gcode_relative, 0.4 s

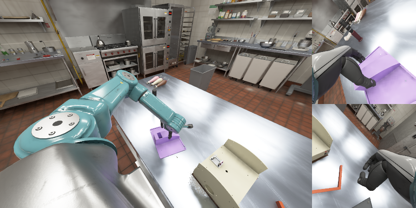R 518 -260 207, 0 0 -100, 100 0 0, 2, tips 18 34 106, 18 60 108, 6 44 74. L 426 345 82, 0 0 -100, -34 -94 0, 74, tips 15 -2 124, 21 -91 125, 4 -91 125. Base. Head 51 38. Camera 118 67 626, 49 61 -62, 78 -63 0

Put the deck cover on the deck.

T1 G91 G1 X0.0 Y0.0 Z0.0 A0.0 B0.0 C0.0 S2.3
T2 G91 G1 X-1.2 Y0.9 Z-33.8 A0.0 B0.0 C0.0 S73.7
